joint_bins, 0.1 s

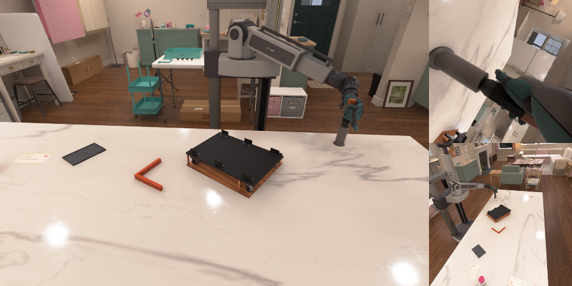R joints -60 71 130 -79 -70 21, 533 428 143, 59 -75 -29, 77 63 -9, 0, tips 65 96 79, 21 41 86, 5 33 79, -11 31 73, -28 39 72. Torso joints 685. Base. Camera 1474 -27 573, -85 -8 -52, -9 100 -1

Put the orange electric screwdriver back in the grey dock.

128 127 128 128 128 129 0 128 128 128 128 128 128 128 128 128 128 128 128 128 128 128 128 128 128 128
